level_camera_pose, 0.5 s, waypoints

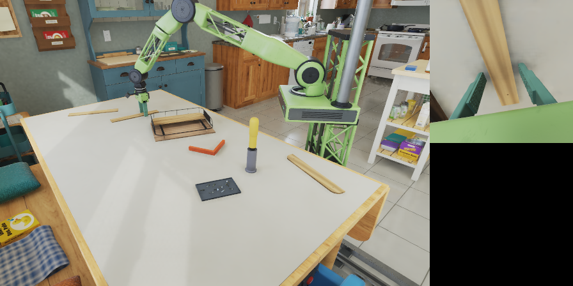R -449 594 1532, 0 100 1, -55 -1 84, 67. Base. Camera 600, 0 47 89, 100 1 0
R388648633500600501445499584067 B500500500

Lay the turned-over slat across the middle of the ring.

R388649633500600501445499584011
